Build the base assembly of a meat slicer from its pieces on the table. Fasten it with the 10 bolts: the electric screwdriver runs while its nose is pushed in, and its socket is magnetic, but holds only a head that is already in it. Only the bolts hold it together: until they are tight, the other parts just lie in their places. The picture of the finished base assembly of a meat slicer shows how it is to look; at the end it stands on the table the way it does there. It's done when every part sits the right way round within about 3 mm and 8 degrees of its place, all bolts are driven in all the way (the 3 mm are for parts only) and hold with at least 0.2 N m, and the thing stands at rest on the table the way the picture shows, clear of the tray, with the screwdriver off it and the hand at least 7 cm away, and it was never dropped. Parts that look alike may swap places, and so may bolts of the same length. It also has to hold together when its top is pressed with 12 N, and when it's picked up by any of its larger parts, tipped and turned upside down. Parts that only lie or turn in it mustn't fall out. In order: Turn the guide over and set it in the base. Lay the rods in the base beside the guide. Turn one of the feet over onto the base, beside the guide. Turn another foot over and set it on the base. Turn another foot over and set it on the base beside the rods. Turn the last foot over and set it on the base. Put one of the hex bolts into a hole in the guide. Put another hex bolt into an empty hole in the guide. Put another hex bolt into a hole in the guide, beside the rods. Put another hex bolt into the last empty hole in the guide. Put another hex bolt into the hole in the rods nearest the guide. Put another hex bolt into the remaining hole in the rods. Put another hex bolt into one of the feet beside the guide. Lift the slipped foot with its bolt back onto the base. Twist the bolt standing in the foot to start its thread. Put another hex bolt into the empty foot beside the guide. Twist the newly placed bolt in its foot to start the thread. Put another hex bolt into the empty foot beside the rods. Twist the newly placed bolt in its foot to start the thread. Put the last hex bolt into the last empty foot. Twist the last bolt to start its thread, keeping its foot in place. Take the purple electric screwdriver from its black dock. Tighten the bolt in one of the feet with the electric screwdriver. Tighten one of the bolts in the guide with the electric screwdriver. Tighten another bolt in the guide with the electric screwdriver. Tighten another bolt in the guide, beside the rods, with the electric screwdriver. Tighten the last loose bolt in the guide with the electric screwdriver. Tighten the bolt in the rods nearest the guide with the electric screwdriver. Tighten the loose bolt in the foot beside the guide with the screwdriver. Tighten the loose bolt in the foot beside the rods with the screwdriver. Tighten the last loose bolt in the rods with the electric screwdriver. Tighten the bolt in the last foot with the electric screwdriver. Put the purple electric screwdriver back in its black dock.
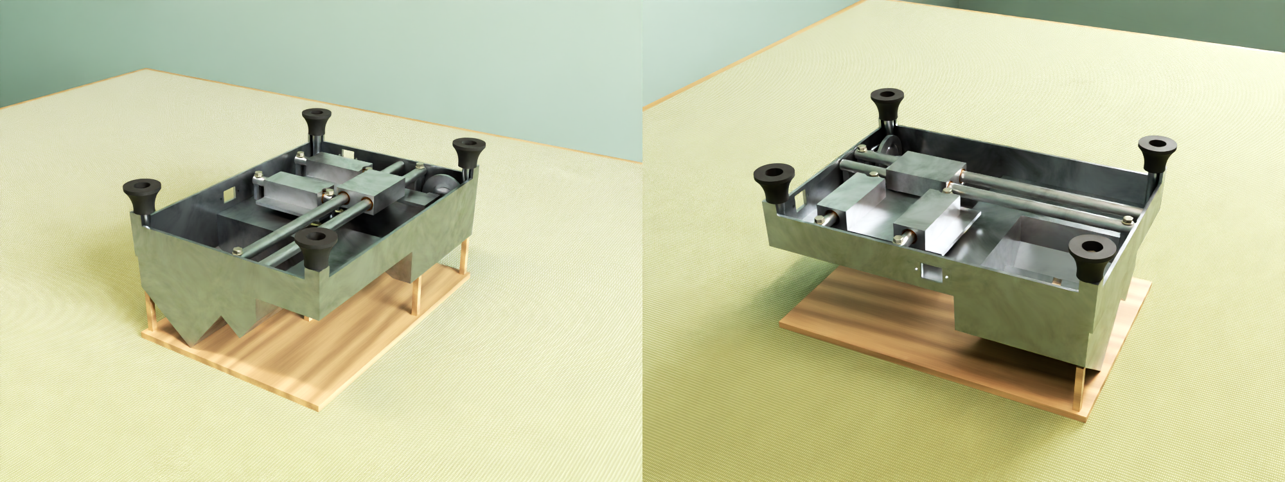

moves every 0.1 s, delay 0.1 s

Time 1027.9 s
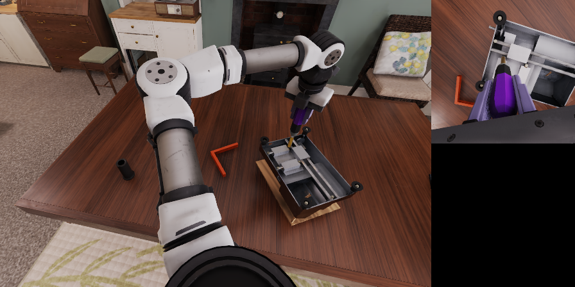C548 R568606374510599511575500433029e479552332 E511548

R504501505498500502500
R504502505498500502500
R504501505498500502500
R503500505498500502500
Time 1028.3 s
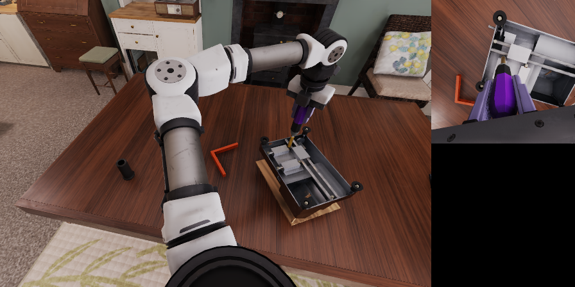C548 R569606376506600506574500433029e484552334 E511548

R504500505498500502500
R504500504498500502500
R504500504498500503500
R503500504497500502500
